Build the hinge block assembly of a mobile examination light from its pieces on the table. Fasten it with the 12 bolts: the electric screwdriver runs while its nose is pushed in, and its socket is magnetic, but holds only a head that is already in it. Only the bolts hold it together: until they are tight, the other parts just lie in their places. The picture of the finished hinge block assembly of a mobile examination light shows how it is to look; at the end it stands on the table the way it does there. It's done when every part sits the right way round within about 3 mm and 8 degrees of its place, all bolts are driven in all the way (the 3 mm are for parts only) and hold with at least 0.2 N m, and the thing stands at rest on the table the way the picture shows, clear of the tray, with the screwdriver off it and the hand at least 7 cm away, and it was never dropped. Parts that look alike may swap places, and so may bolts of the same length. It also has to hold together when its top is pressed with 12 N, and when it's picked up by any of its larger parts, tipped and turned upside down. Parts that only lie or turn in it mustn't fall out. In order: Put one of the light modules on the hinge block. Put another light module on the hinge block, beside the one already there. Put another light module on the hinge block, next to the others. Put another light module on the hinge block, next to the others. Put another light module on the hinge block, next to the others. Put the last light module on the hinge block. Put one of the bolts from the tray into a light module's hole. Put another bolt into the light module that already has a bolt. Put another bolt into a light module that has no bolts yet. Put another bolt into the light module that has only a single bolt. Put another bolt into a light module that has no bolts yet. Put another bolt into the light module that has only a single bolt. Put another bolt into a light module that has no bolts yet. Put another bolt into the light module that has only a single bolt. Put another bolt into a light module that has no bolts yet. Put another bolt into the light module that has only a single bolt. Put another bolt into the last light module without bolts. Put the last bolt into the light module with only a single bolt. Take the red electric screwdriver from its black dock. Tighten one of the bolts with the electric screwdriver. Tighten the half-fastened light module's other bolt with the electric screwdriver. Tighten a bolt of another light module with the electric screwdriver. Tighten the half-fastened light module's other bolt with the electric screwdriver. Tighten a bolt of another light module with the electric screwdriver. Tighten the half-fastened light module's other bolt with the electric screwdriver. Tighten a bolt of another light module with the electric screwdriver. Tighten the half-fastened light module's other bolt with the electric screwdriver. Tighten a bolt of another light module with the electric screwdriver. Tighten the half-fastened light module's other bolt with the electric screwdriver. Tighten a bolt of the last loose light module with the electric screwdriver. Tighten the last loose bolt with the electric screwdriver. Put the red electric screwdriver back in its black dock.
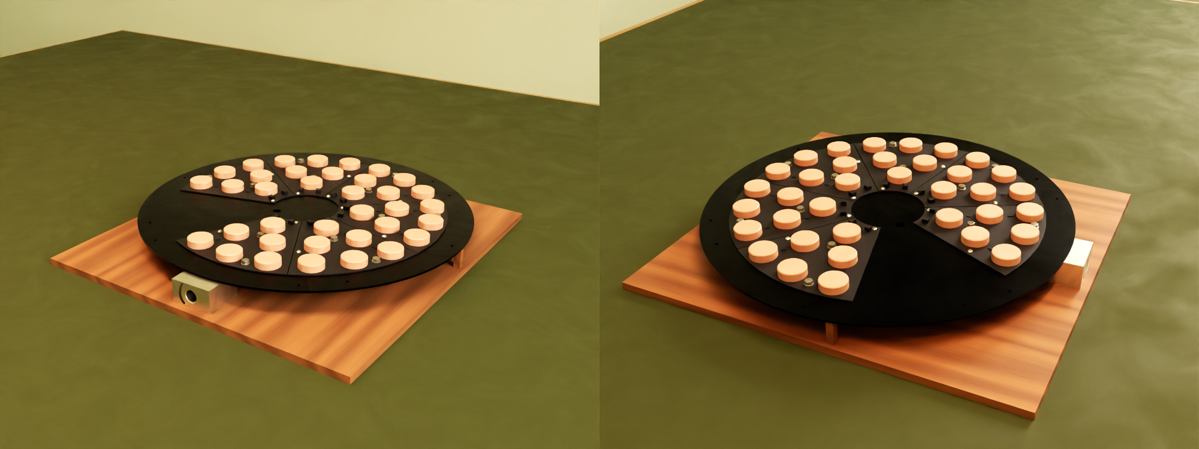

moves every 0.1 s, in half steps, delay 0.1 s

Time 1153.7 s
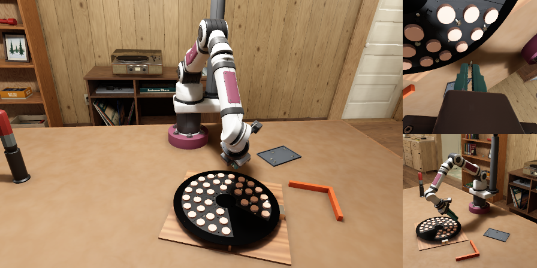C528 R531613417517575564433462563006

R448500457497490449500
R448500459493492449500
R448502459490494450500
R450502460487496453500
R454504466485498457500
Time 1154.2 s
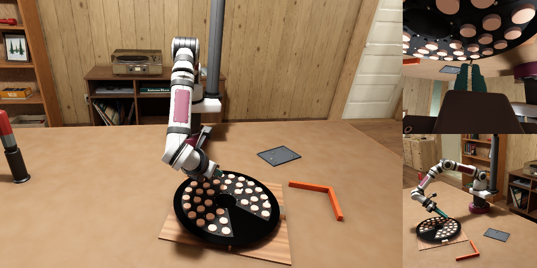C528 R517613405545562564418501558006

R465510475490498468500
R477518482494498478500
R489526489496500488500
R495528496
R498518499
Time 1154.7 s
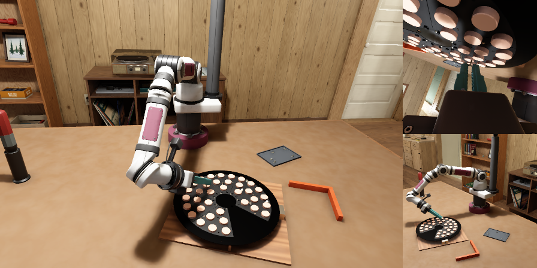C528 R510617400558554560420523556006

hold
hold
hold
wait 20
R500504500
R498510499
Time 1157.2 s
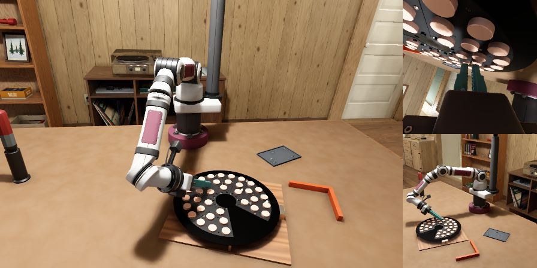C528 R510619399558555560420523556006

R498510499
hold
R500504500
hold
hold
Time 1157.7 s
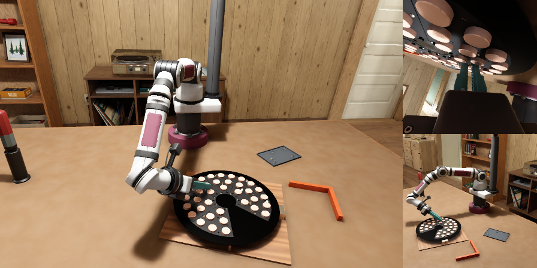C528 R510620399558555560421523556006

hold
hold
hold
hold
hold
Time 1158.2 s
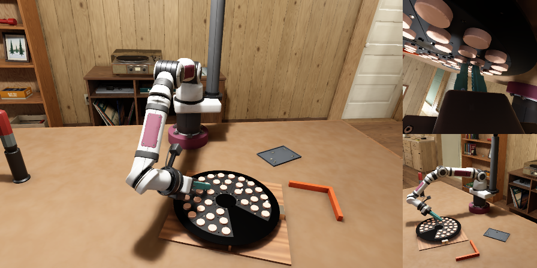C528 R510621399558555560421523556006

hold
hold
R499500502500500500514
R499500502500500500504
hold
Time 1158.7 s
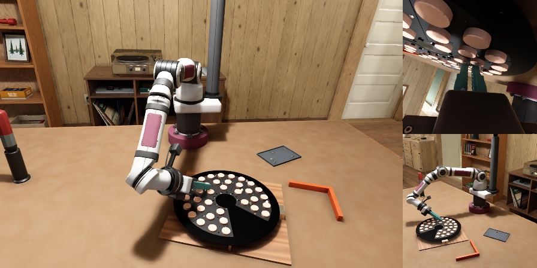C528 R510621399558555560421524556008

hold
hold
hold
hold
hold
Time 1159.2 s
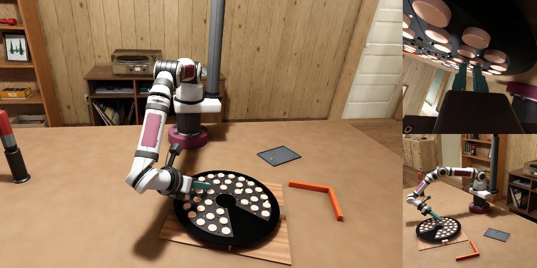C528 R510621400558555560421523556010

hold
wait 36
R500494500
R502476501
R508464506501500507500
R525472519505500524500
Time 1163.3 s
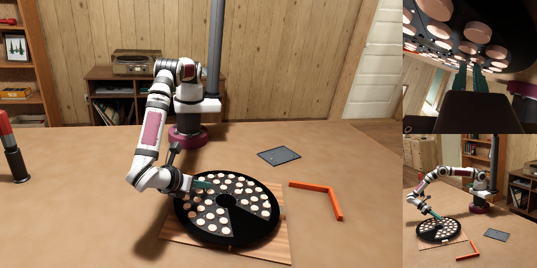C528 R510618400558555560421523556010

R539484531509500536500
R549492540512500544500
R552496541514502549500
R553498546512506550500
R552498547505508550500
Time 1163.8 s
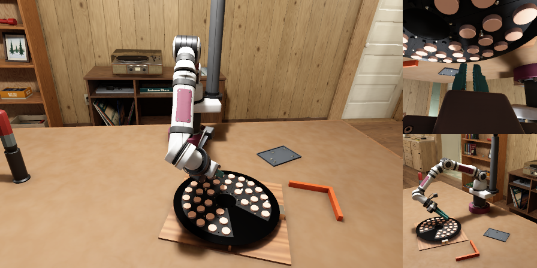C528 R520614408538566564419491557010

R552496547501508550500
R553496546498510551500
R554498548493512549500
R553498550489514547500
R554500548484518545500
